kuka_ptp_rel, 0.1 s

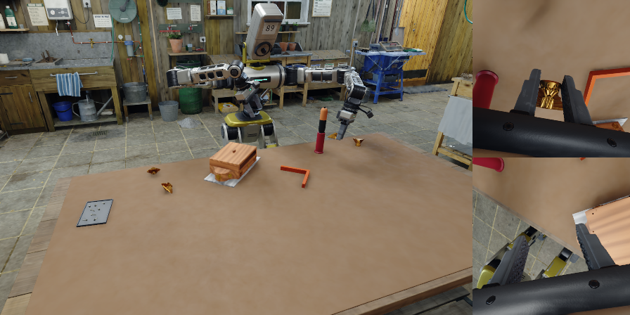R joints 106 55 -88 114 -62 77 22, 389 -123 1018, 0 45 -89, 61 -71 -35, 60. L joints 98 43 -101 73 -70 78 67, 544 233 906, 2 -26 -97, 63 -75 21, 27. Torso joints 343. Base. Camera 1609 -569 1407, -86 25 -44, 28 96 0

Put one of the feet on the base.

R: PTP_REL {A1 0.37, A2 0.18, A3 1.71, A4 1.85, A5 1.85, A6 -2.65, A7 3.22}
R: GRIP(59.3)
L: PTP_REL {A1 -0.13, A2 2.20, A3 2.41, A4 3.58, A5 2.22, A6 -0.62, A7 -4.19}
L: GRIP(0.0)
